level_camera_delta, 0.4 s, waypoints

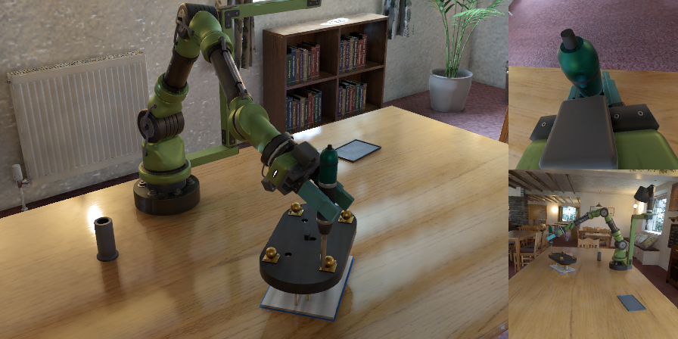R 131 475 886, 68 49 -55, -64 2 -77, 35. Camera 718, -1 42 91, 100 2 0

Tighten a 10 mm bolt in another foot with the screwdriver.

R497501507495500497465
